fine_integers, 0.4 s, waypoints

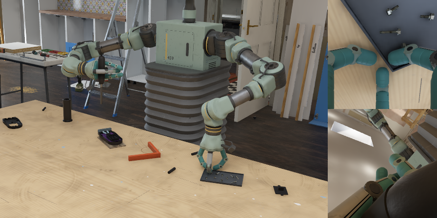R 393 -128 291, -26 97 0, -97 -26 0, 25, tips 0 27 135, 13 12 155, -15 8 155. L 463 408 2, 1 0 -100, 93 37 1, 18, tips 0 17 133, 14 -8 132, -15 -8 132. Base. Camera 1780 1125 689, -78 -56 -29, -59 81 3
39286,-12777,29130,-13982,10675,14020,2509,0,2697,13466,1291,1248,15527,-1483,770,15526,46345,40776,221,17665,25935,104,1770,0,1701,13262,1447,-844,13236,-1458,-832,13235,0,0,0

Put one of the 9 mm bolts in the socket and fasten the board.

39297,-12761,29163,-14027,10701,13988,2861,100,3573,12690,1312,888,15500,-1492,329,15452,46334,40731,21,17682,25933,77,381,0,1169,12945,734,-471,12903,-742,-458,12899,-1,12,2
